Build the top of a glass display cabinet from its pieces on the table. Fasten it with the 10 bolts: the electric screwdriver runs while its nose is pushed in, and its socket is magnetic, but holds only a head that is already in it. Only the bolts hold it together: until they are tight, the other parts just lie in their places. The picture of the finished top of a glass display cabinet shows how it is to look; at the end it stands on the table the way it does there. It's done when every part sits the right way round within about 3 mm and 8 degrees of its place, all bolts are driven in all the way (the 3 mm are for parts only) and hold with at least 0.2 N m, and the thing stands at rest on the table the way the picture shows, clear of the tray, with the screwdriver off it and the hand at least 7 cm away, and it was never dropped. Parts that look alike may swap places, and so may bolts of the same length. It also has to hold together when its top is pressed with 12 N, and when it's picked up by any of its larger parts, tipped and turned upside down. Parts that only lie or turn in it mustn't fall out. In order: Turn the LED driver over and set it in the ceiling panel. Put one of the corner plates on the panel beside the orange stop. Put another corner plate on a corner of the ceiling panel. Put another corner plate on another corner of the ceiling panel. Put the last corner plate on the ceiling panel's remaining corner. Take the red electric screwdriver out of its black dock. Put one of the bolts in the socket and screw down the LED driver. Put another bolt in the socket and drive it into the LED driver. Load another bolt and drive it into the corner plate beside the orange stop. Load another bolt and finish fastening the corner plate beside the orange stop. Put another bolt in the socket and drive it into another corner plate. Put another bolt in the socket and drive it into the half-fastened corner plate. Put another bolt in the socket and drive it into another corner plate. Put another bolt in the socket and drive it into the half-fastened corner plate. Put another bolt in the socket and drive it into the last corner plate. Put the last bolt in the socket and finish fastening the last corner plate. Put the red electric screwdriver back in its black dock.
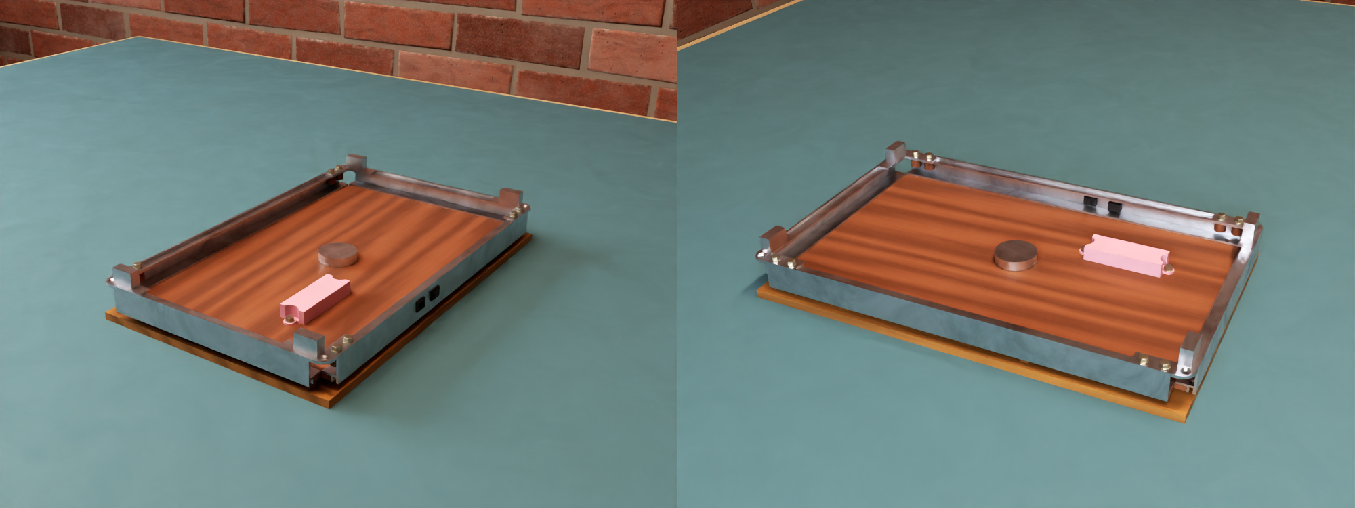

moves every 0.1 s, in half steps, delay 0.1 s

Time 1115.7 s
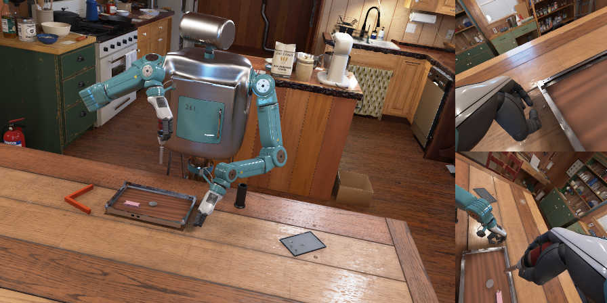C526 R462648571495600503550505414025t516525624i524566625m506566624e391634610 L499726552467594505513499599002t518466607i518441608m507456575e573683623

L491504502
L491504502
L490504501
L491504502
L493504501
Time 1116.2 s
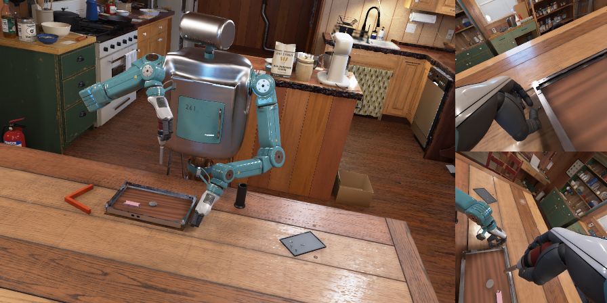C526 R462648571495600503550505414025t516525624i524566625m506566624e391634610 L496726553467594505513499599002t518466607i518441608m507456575e571683624

L496504501
L497504500
L497504500
L497504500
L497504500
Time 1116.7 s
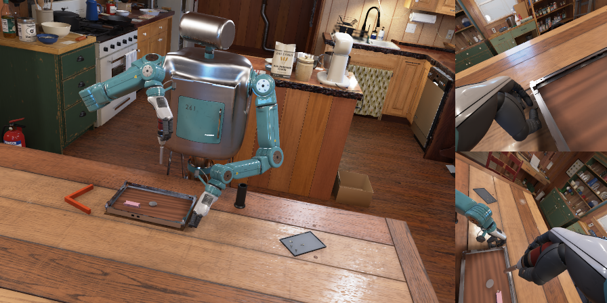C526 R462648571495600503550505414025t516525624i524566625m506566624e391634610 L495728553467594505513499599002t518466607i518441608m507456575e570684624

L500504500
L500504500
L500504500
L500504500
L500504500
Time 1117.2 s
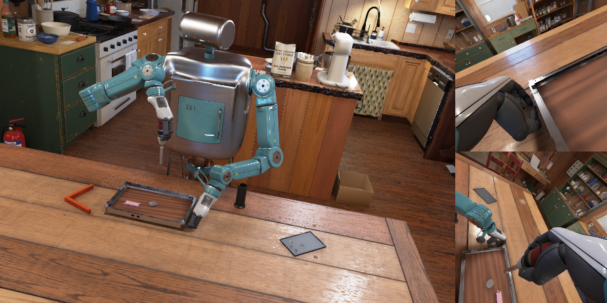C526 R462648571495600503550505414025t516525624i524566625m506566624e391634610 L495729553467594505513499599002t518466607i518441608m507456575e569684624

hold
L500504500
hold
L500500500
Lt499500500
hold
Li499499500
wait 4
L501502501
L500504500
L500506500
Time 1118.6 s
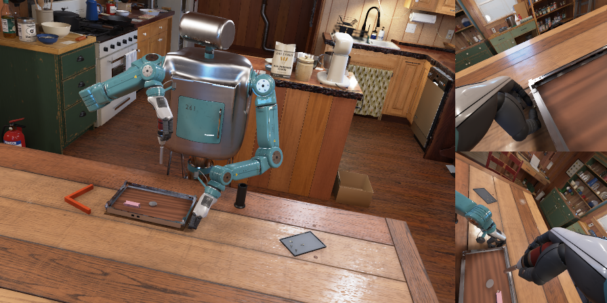C526 R462648571495600503550505414025t516525624i524566625m506566624e391634610 L495729553467594505513499599002t517466606i518440608m507456575e569684624

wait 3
Lt500500501
Lt500499500i500502500
Lt500496500i500505500
hold
Li500505500
L501504501501502499500i501504500
Lt500498500i501504500
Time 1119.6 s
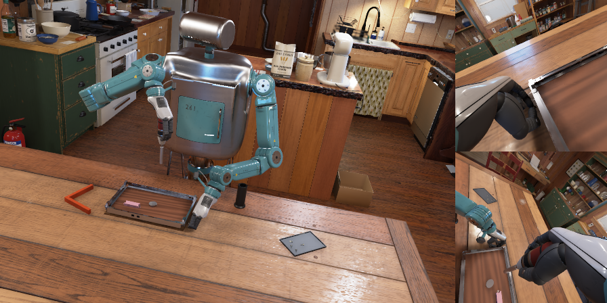C526 R462648571495600503550505414025t516525624i524566625m506566624e391634610 L495729553467594505514499599000t518462606i519446608m507456575e569684624

hold
Lt500497500
Lt500501500
Lt500499499i500502499m500500498
Lt500497498i500504497m500500497
